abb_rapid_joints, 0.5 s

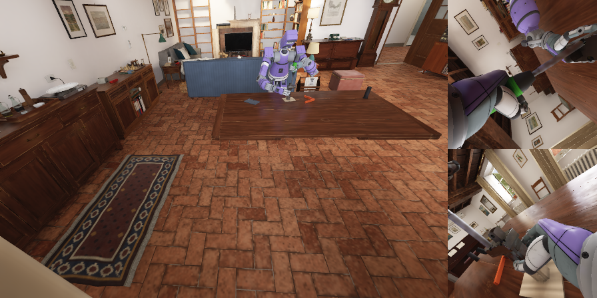R joints 76 18 -27 61 102 -53 8, 657 -17 856, -19 95 -26, 98 20 0, 30, tips 16 24 124, 21 68 125, 4 69 125, -12 70 122. L joints 94 23 -38 89 78 -46 -107, 691 -14 1068, 93 -35 -12, 36 93 9, 0, tips 14 -39 123, 18 -47 124, 7 -40 76, -10 -39 73. Torso joints 322. Base. Camera 2657 -526 1571, -80 -9 -59, -7 100 -5
T_ROB_R: MoveAbsJ [76.4,18.4,-27.3,61.2,102.1,-52.9,7.6], vmax, fine, tool0;
T_ROB_R: g_MoveTo 29.5;
T_ROB_R: Set_thumb [15.6,23.7,123.7];
T_ROB_R: Set_index [20.6,67.9,125.4];
T_ROB_R: Set_middle [4.1,68.6,124.9];
T_ROB_R: Set_ring [-12.3,69.6,122.4];
T_ROB_L: MoveAbsJ [94.3,23.0,-37.7,89.4,77.6,-45.6,-107.3], vmax, fine, tool0;
T_ROB_L: g_MoveTo 0.0;
T_ROB_L: Set_thumb [13.8,-39.4,122.8];
T_ROB_L: Set_index [17.6,-47.1,124.3];
T_ROB_L: Set_middle [6.7,-40.2,75.7];
T_ROB_L: Set_ring [-9.6,-39.0,73.0];
Set_torso [322.2];
Set_base [0.0,0.0,0.0];

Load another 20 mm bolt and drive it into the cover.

T_ROB_R: MoveAbsJ [76.2,18.4,-27.5,61.2,101.9,-53.0,7.5], vmax, fine, tool0;
T_ROB_R: g_MoveTo 14.8;
T_ROB_R: Set_thumb [13.6,36.8,120.7];
T_ROB_R: Set_index [20.3,57.2,122.7];
T_ROB_R: Set_middle [4.2,61.8,122.5];
T_ROB_R: Set_ring [-12.3,68.4,122.2];
T_ROB_L: MoveAbsJ [93.9,23.6,-37.6,90.4,77.4,-45.7,-106.6], vmax, fine, tool0;
T_ROB_L: Set_thumb [22.8,-65.2,110.9];
T_ROB_L: Set_index [22.5,-22.7,111.1];
T_ROB_L: Set_middle [6.9,-40.9,70.9];
T_ROB_L: Set_ring [-9.7,-40.5,66.0];
Set_base [-0.1,0.1,0.0];
